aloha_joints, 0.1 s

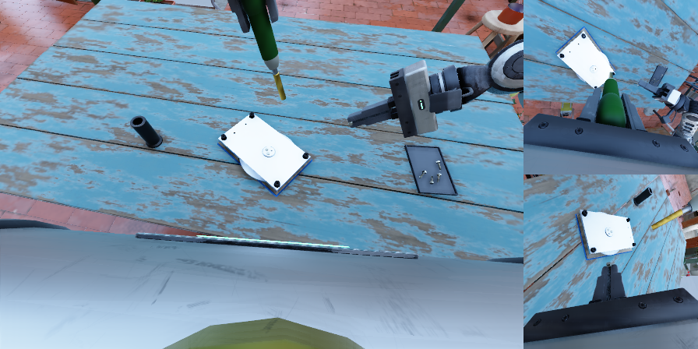R joints 40 69 -46 117 108 -58 64, 394 -171 921, 12 73 -67, 49 55 68, 3. L joints 103 29 -81 91 113 -88 -113, 435 33 1080, -7 -34 -94, 2 -94 34, 34. Torso joints 381. Base. Head 4 64. Camera 102 4 1233, 44 3 -90, 7 -100 0
[1.791, 0.498, -1.407, 1.591, 1.981, -1.544, -1.977, 0.31, 0.690, 1.207, -0.806, 2.040, 1.876, -1.011, 1.115, 0.03, 0.381, 0.000, 0.000, 0.000, 0.070, 1.118]

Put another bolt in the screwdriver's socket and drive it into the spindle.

[1.792, 0.499, -1.406, 1.590, 1.982, -1.544, -1.978, 0.00, 0.705, 1.134, -0.842, 2.033, 1.860, -0.938, 1.515, 0.00, 0.381, 0.000, 0.000, 0.000, 0.071, 1.118]
